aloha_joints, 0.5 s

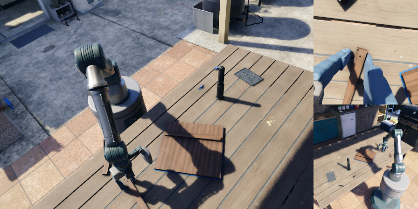R joints 31 38 100 0 41 -21, 511 -293 775, 0 0 -100, 18 98 0, 40. Torso joints 58. Base. Camera 1044 -436 1770, -57 40 -72, 69 71 -15
[0.549, 0.663, 1.753, -0.002, 0.719, -0.370, 0.44, 0.058, 0.000, 0.000, 0.000]

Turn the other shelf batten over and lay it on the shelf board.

[0.552, 0.671, 1.750, -0.002, 0.715, -0.374, 0.44, 0.058, 0.000, 0.000, 0.000]
